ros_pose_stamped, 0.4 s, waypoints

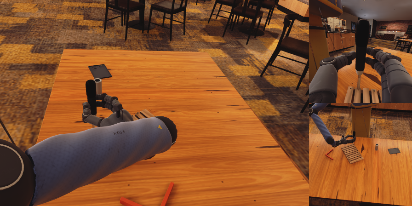R 484 -278 179, -27 96 0, 96 27 0, 23, tips 0 -22 177, 15 23 178, -15 23 177. Base. Camera 274 -962 708, 46 67 -58, 86 -50 10
pose: {position: {x: 0.4841, y: -0.2784, z: 0.1795}, orientation: {x: -0.429, y: -0.562, z: -0.428, w: 0.563}}
gripper: {position: 0.0228}
thumb: {thumb_x: 0.0000, thumb_y: -0.0222, thumb_z: 0.1765}
index: {index_x: 0.0152, index_y: 0.0230, index_z: 0.1779}
middle: {middle_x: -0.0152, middle_y: 0.0231, middle_z: 0.1774}
base: {forward: 0.0000, left: 0.0000, turn_left: 0.000}

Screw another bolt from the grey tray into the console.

pose: {position: {x: 0.4780, y: -0.2786, z: 0.1801}, orientation: {x: -0.428, y: -0.561, z: -0.429, w: 0.564}}
gripper: {position: 0.0079}
thumb: {thumb_x: 0.0000, thumb_y: -0.0002, thumb_z: 0.1675}
index: {index_x: 0.0152, index_y: 0.0033, index_z: 0.1709}
middle: {middle_x: -0.0152, middle_y: 0.0057, middle_z: 0.1719}
